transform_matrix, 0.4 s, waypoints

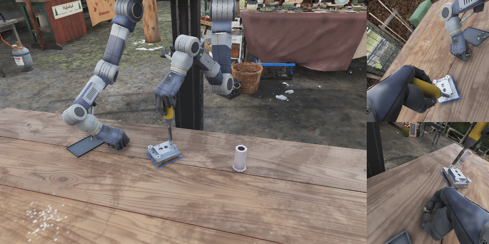R 453 -163 -5, -25 -5 -97, -21 98 0, 3, tips 18 34 106, 18 61 108, 7 43 74, -10 40 66, -21 39 60. L 441 69 196, -4 5 -100, -87 50 6, 28, tips 16 -24 125, 23 -68 125, 7 -67 125, -11 -43 56, -22 -42 51. Base. Camera 1216 359 662, -81 -24 -54, -26 96 -4
right matrix: -0.944 -0.214 -0.252 0.453 -0.207 0.977 -0.054 -0.163 0.257 0.001 -0.966 -0.005; gripper: 0.003; thumb: 0.018 0.034 0.106; index: 0.018 0.061 0.108; middle: 0.007 0.043 0.074; ring: -0.010 0.040 0.066; little: -0.021 0.039 0.060
left matrix: -0.498 -0.866 -0.042 0.441 -0.867 0.496 0.046 0.069 -0.019 0.059 -0.998 0.196; gripper: 0.028; thumb: 0.016 -0.024 0.125; index: 0.023 -0.068 0.125; middle: 0.007 -0.067 0.125; ring: -0.011 -0.043 0.056; little: -0.022 -0.042 0.051
base: 0.000 0.000 0.000

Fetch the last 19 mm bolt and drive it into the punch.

right matrix: -0.943 -0.214 -0.253 0.451 -0.207 0.977 -0.055 -0.163 0.259 0.001 -0.966 -0.007; gripper: 0.000; thumb: 0.018 0.039 0.104; index: 0.019 0.055 0.105; middle: 0.007 0.043 0.072; ring: -0.010 0.040 0.063; little: -0.020 0.039 0.057
left matrix: -0.498 -0.866 -0.042 0.441 -0.867 0.496 0.046 0.069 -0.019 0.059 -0.998 0.197; gripper: 0.013; thumb: 0.018 -0.054 0.114; index: 0.021 -0.050 0.119; middle: 0.006 -0.054 0.119; little: -0.021 -0.041 0.051
